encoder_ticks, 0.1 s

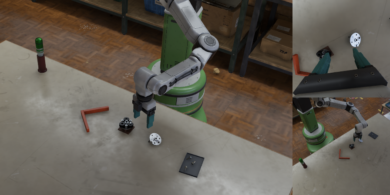R joints -61 67 90 85 -67 -89 1, 812 115 97, -1 0 -100, 44 90 0, 72. Torso joints 452. Base. Camera 2127 586 1349, -73 -26 -63, -37 93 5
1358,2808,3071,3015,1285,1034,2064,72,452,0,0,2048

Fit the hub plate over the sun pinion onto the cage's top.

1359,2790,3045,2996,1301,1009,1879,72,453,0,0,2048
